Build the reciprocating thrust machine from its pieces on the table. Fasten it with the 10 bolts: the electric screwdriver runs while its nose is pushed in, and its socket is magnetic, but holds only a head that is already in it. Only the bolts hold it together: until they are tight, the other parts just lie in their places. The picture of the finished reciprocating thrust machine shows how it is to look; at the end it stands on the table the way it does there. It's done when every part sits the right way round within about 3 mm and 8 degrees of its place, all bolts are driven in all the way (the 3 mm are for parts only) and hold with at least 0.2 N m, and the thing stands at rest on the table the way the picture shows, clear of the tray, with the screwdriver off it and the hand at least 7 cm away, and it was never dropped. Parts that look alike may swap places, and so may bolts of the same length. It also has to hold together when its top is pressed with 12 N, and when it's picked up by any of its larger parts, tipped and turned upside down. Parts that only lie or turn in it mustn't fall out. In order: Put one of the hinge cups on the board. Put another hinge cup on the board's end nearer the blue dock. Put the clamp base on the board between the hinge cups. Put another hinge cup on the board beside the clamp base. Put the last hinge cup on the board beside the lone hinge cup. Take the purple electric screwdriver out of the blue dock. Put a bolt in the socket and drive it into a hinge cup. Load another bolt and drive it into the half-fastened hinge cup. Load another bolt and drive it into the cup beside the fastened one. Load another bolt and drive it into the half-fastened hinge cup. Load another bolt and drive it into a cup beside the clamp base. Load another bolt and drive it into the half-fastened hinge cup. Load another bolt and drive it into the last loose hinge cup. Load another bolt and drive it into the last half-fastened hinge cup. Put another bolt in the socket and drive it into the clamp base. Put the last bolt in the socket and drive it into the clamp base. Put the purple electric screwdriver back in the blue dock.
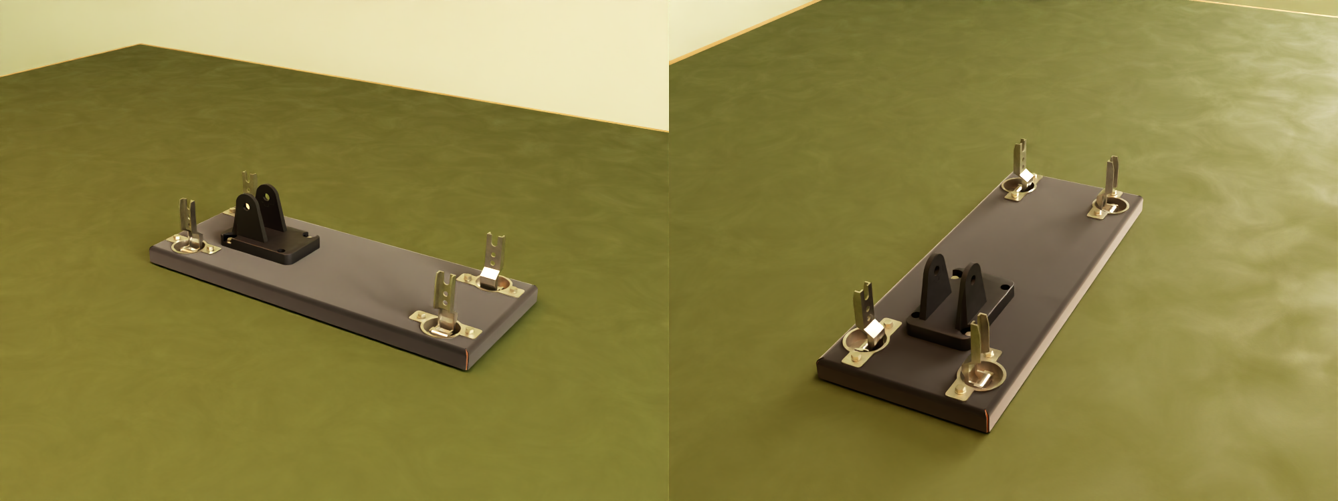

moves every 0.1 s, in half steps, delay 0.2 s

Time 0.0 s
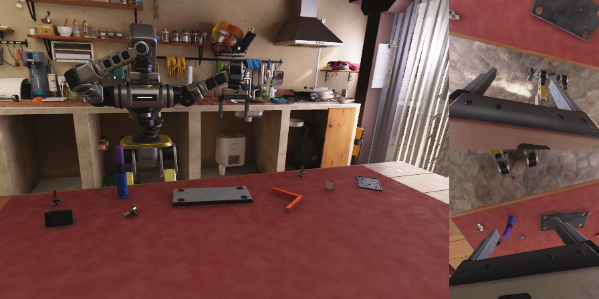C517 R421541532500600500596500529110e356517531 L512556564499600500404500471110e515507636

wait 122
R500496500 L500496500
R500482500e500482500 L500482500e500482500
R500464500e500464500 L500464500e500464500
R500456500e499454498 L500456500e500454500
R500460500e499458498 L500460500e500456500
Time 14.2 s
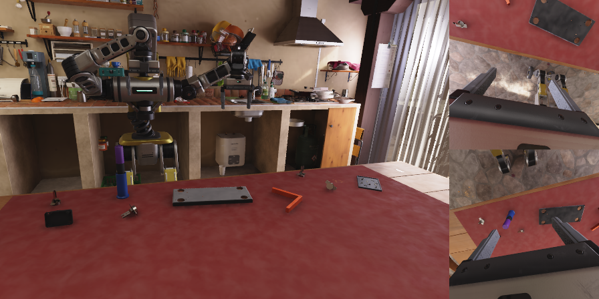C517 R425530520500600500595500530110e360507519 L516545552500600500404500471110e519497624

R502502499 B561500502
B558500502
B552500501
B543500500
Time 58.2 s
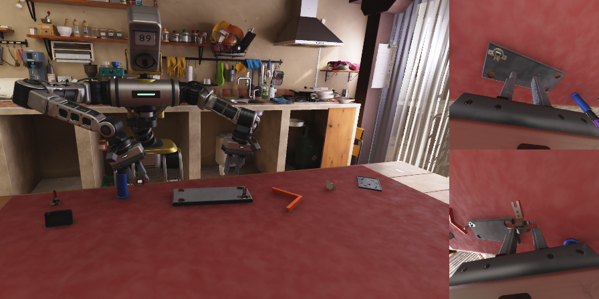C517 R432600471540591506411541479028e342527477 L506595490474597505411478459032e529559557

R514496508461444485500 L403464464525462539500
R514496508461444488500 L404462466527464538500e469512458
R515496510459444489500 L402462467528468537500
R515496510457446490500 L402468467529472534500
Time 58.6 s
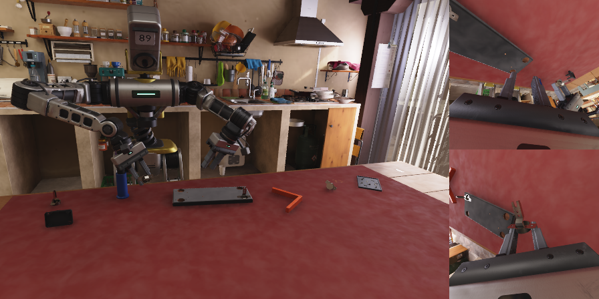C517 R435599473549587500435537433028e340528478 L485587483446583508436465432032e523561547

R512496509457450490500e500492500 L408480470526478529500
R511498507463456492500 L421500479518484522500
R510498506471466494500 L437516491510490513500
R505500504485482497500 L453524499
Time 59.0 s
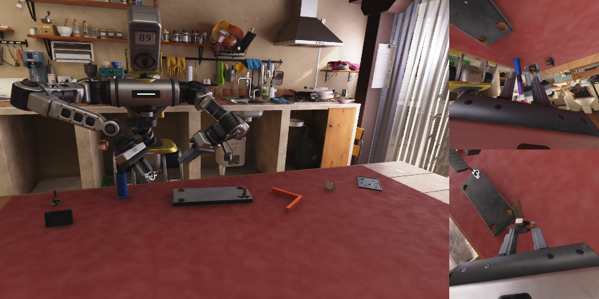C517 R439598475558581494475511404028e340527478 L462580475424563511462470413032e513564538

R501498502 L468518500501500502500
L485512502
R500500500500500500500
hold
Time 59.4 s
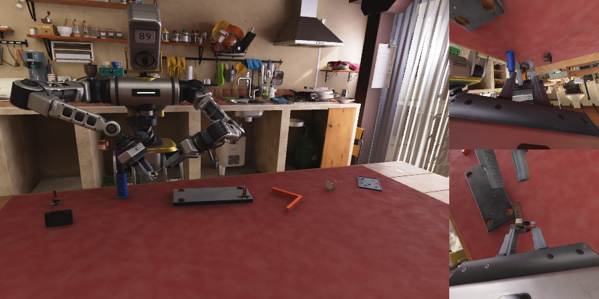C517 R439598476560580493487501401028e340527478 L453584474421560511466471411032e510567537

L500498500
hold
hold
hold
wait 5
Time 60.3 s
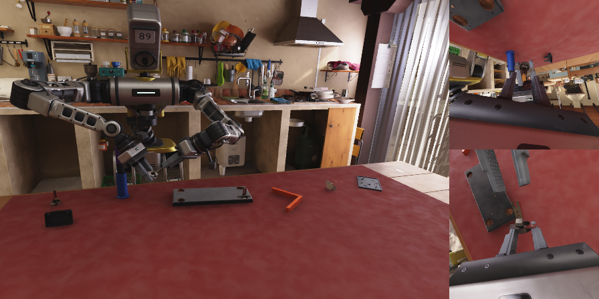C517 R439598476560580493487501401028e340527478 L452585475421560511466471411032e510568537

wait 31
L497502499
L487510501499500498500
L476516502498500497500
L471518503496500498500
L471520503
L473520502
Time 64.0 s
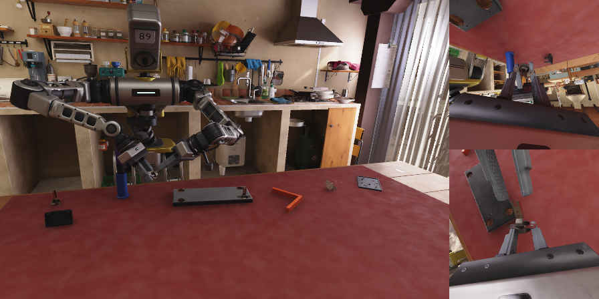C517 R439598476560580493487501401028e340527478 L449587475422561510465471411032e509569537

L478516501
L488508500
hold
L500500500
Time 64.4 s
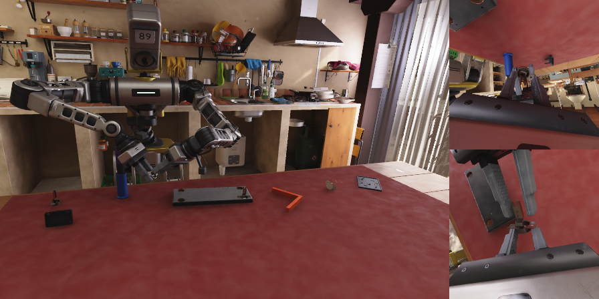C517 R439598476560580493487501401028e340527478 L443591475422561510465470411032e507571538

L500500500500500500468
hold
hold
L500500500500500500500
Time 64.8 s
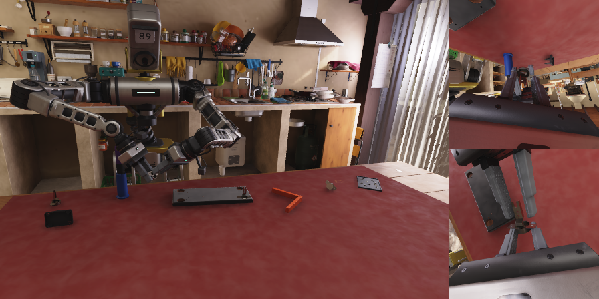C517 R439598476560580493487501401028e340527478 L443591475422561510465470411015e507571538

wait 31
R501500502500498500518
hold
hold
R499500498
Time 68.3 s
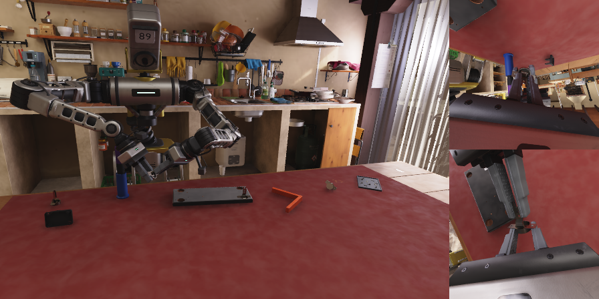C517 R440598476560580493487501401039e340527478 L444591475422562510465470411012e507571538

hold
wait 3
R497496499
R488482503
R474466503
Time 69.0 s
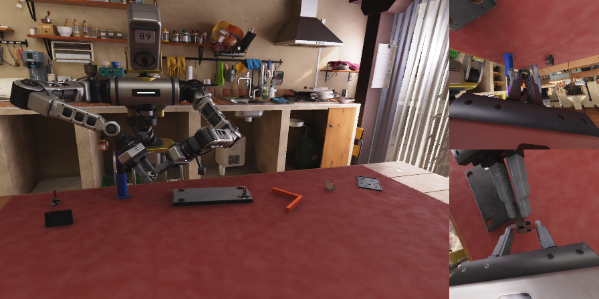C517 R439598476560580493487501401046e340527478 L443591475422562510465470411012e507571538

R457452502499500503500
R440450496497498506500 L503500501495502496500
R423468483492494514500 L511506507484510484500
R411492471487490521482e445474530 L520514514469518472500
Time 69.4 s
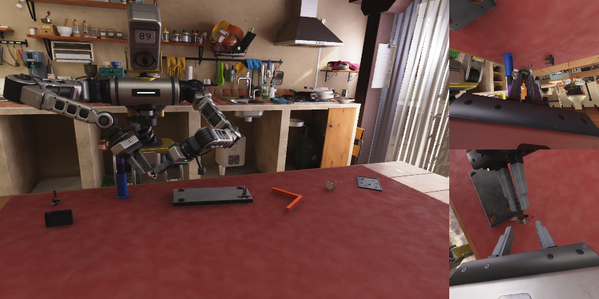C517 R432590476559580492487500401046e333523480 L444591475422562510465470411012e507571538

R406516462486486527500 L530518520460528459500
R404532459485484530500 L536520523456536452500
R405538456486484531500 L540520525458540448500
R407534455486482531500e478498518 L540518525463542445500
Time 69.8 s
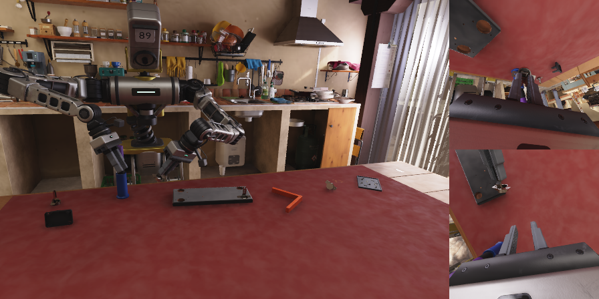C517 R413589470546588489497489401028e321518486 L449594479441580503443461428012e511569539

R408532457487482533500 L539516523468546442500
R407532455489484532500e479512515 L538520522474546443500
R406532453490482531500 L535532521477540449500
R412536456492482530500 L527546519480532458500
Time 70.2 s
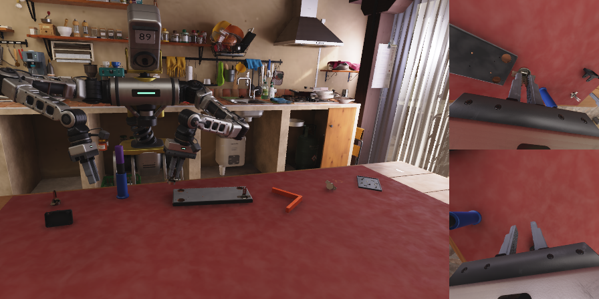C517 R390598459524596483515480403028e313519491 L458599485483598491408481467012e516563540

R433540465494486525500e494518501 L514554513484520472500
R456544472494492517500e500528496 L507556508487508486500
R478540483496496509500 L503548505490502494500
R495530491 L499536503494500497500
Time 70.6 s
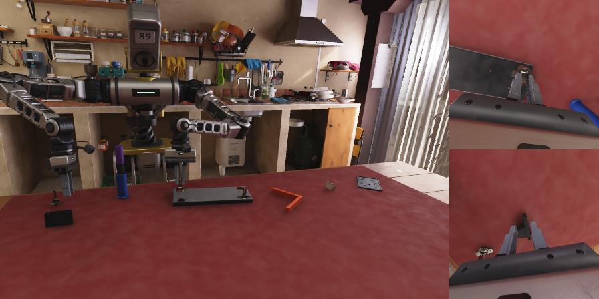C517 R376605452509598481529479407028e311522493 L462609487502598481401499483012e517563542

R502516496 L498518501497500499500
hold
hold
hold
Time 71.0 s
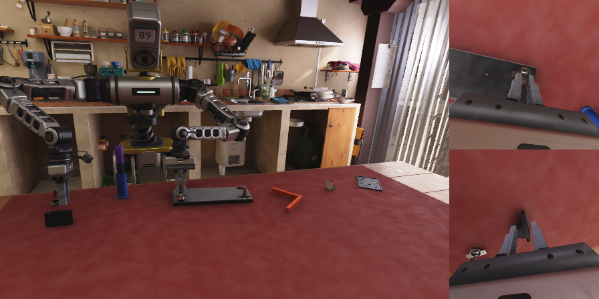C517 R374611450507598480530479407028e313526491 L462615488504597477401500484012e517566545

R500498500501500502500
hold
R500500500500500500500
hold
hold
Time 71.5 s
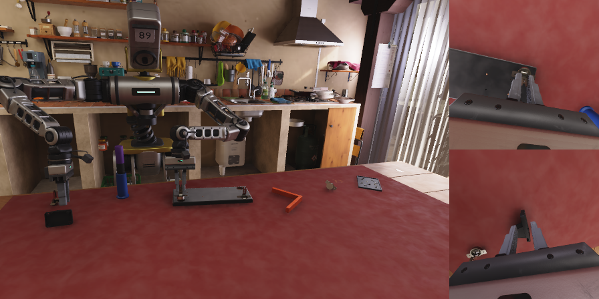C517 R374611450506598480530479407028e313525491 L462615488504597477401500484012e517566545

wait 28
L502502499
L502508499501500502500
L503510501
L501508502
L498506501
L499504503
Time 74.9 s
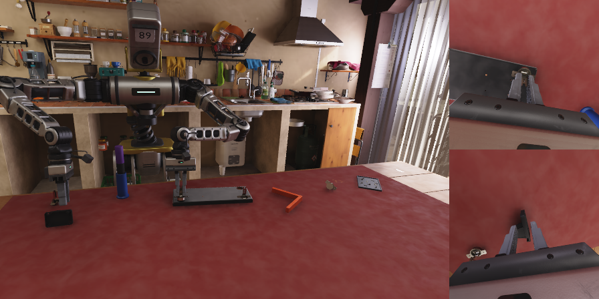C517 R374611450506598480530479407028e313525491 L463616488503597477401499484012e517566545

L499502505
hold
L501502502505500501500
L502504499511500503500
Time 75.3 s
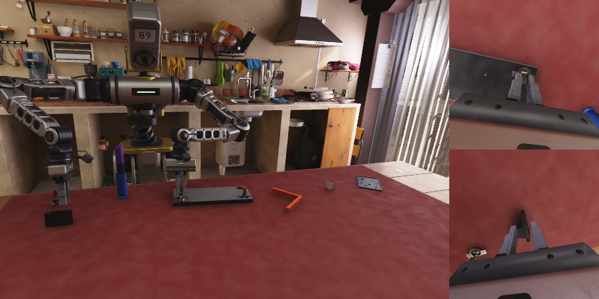C517 R374611450506598480530479407028e313525491 L462617488503597477401499484012e517567546

L501504497515500503500
L501504497517500502500
L502504496517500502500
L502502496518500503500
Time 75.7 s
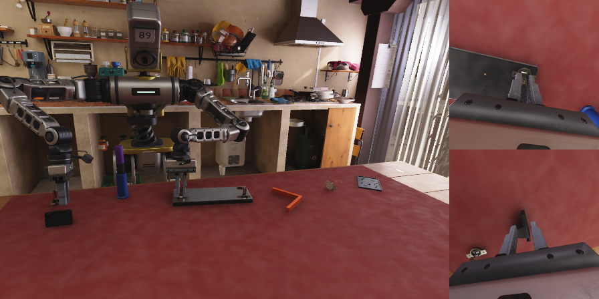C517 R374611450506598480530479407028e313525491 L462617488501599484401499484012e516566544

L502502496517500502500
L501504497513500502500
L501506497507500500500
L501506497
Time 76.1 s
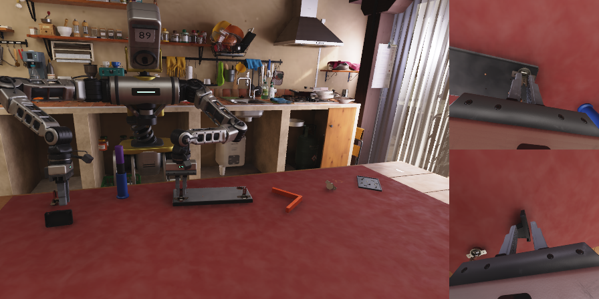C517 R374611450506598480530479407028e313525491 L463618487499600498401499484012e513566540

L501506497
L502506499500500500500
L502506499
hold
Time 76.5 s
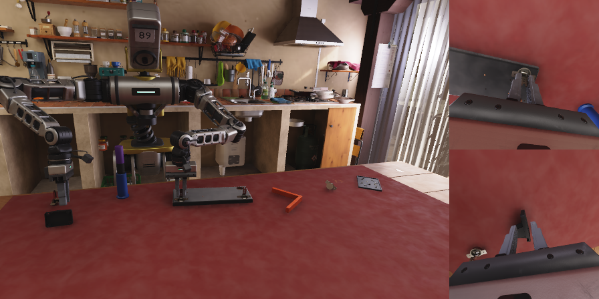C517 R374611450506598480530479407028e313525491 L463619487499600501401499484012e512566539

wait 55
R502502499
R502512496
R502524496500502500500
R501528495
R503528494
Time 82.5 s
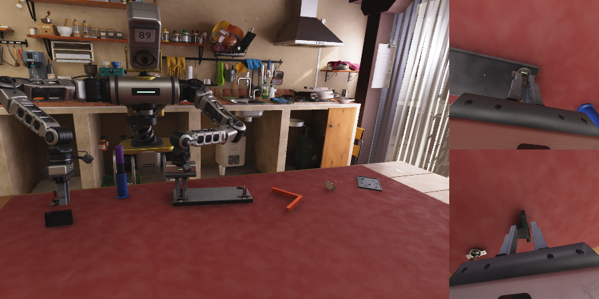C517 R374611450506598480530479407028e313526491 L463619487499600501401499484012e512566539

R503528494
R501528495
R501526495
R502522496
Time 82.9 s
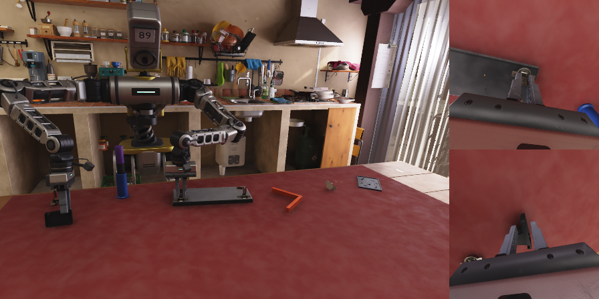C517 R375618448506598480530479407028e316529488 L463619487499600501401499484012e512566539

R502512499
hold
R499500498
R499500498500500500472
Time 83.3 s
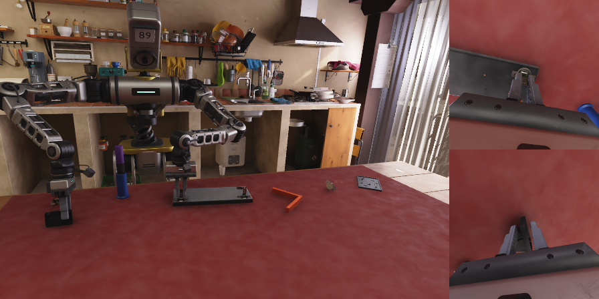C517 R375622448506598480530479407028e317530488 L463619487499600501401499484012e512566539

hold
hold
hold
hold
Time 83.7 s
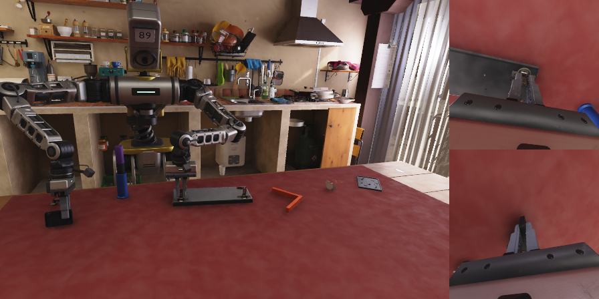C517 R375622448506598480530479407009e317530488 L463619487499600501401499484012e512566539

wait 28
R500496500 L502506499500500500515
R500480500 L502502499500500500514
R499458503 L501498497
R501434509
R504422511502506496500
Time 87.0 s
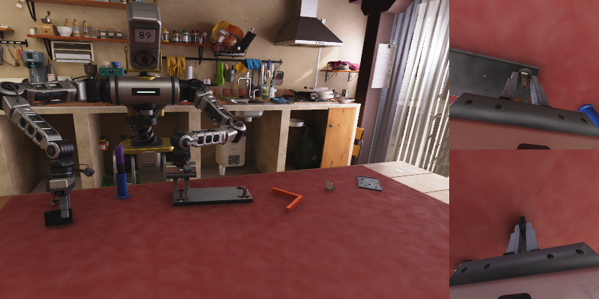C517 R375620448506598480530479407009e316530488 L463620487499600502401499484027e512566539

R520426518508520486500
R536440523514532476500e488482512 L500494500
R550462526521542469500 L500480500
R558478528525548464500 L500462500e508482490
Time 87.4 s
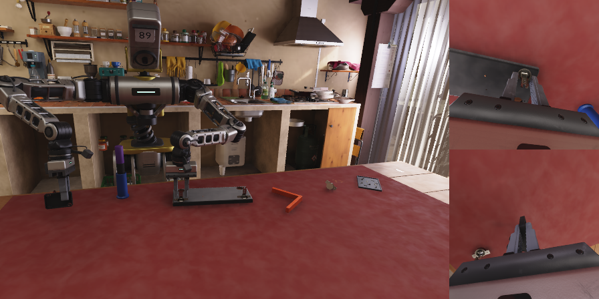C517 R377605451510598482522480405009e312525492 L463619487499600501401499484026e512566539

R561488529530550464500 L500444500
R559492530535550465500 L496432500499500503524
R558492528537550469500 L486428499498498508500
R560492527538548471500e508508493 L469430499494496517500
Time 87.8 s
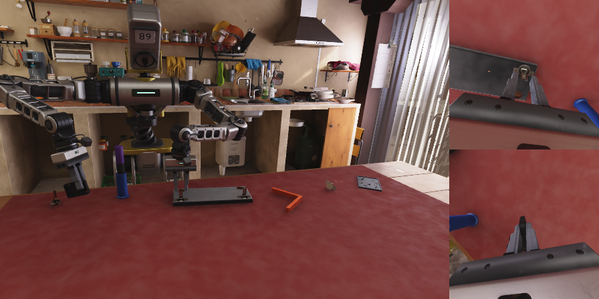C517 R389599457530595493485497401009e311525493 L463611487499600501401499484026e514563538

R559492526541546471500 L447428496490492531500
R557490527547544473500 L432428495489490541500
R557488527549542476500 L427430494490490545500
R557486529550540478500 L428430491490490545500
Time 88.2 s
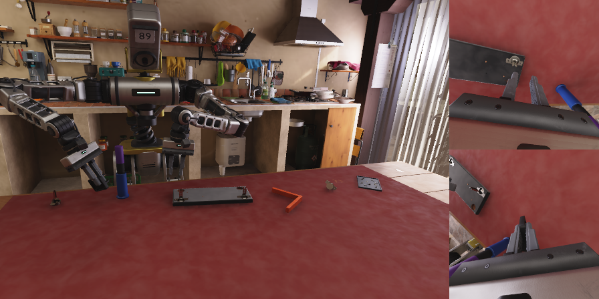C517 R402597463550586506454532417009e313527491 L456595486485599496403485481033e515560537

R557488529552538479500 L426438492489490544500
R556490528553534480500 L426454492490492538500
R547492521547528486500 L436484489496496528500
R532494516533520490500 L450510490497498515500
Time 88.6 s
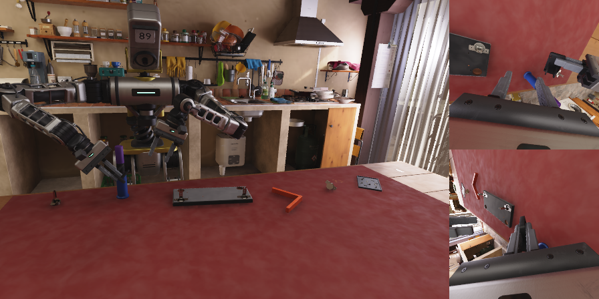C517 R414594469568571518442567454009e315532489 L440580485454588486415452476050e513562537

R517496509516508495500 L465524492498498508500
L479522496
R500500500500500500500 L492512498500500500500
L497504499
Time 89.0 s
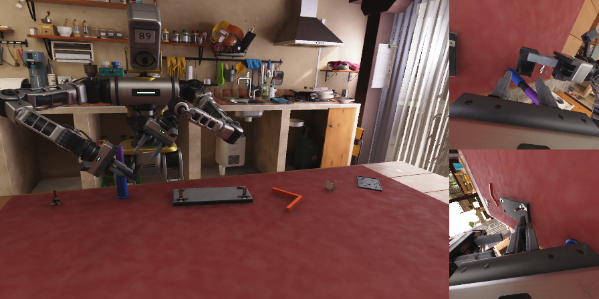C517 R422593472576560524442580482009e318536488 L428581483442580482424440476050e508568536

hold
hold
hold
hold
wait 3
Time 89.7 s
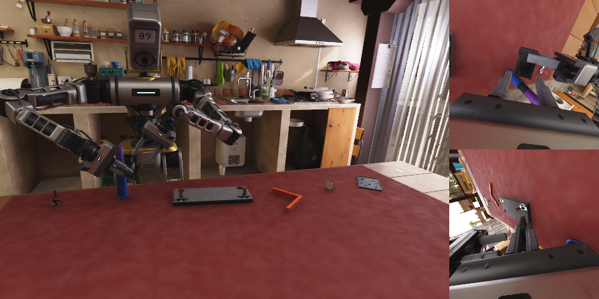C517 R422593472576560524442580482009e318536488 L427582483443580482424440476050e508568536

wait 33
L497502499
L491512496
L483522491498498501500
L479526492
L480526493
L483524494
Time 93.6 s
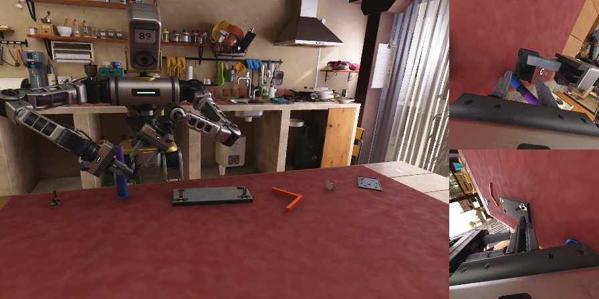C517 R422593472576560524442580482009e318536488 L425585481442580481424439476050e506569536

L485520495
L492512498
hold
hold
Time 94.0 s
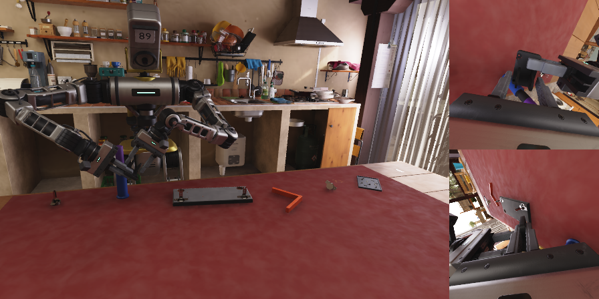C517 R422593472576560524442580482009e318536488 L421590480442580481424439476050e503572535

L500500500500500500460
L500500500500500500460
L500500500500500500460
L500500500500500500490
L500500500500500500490
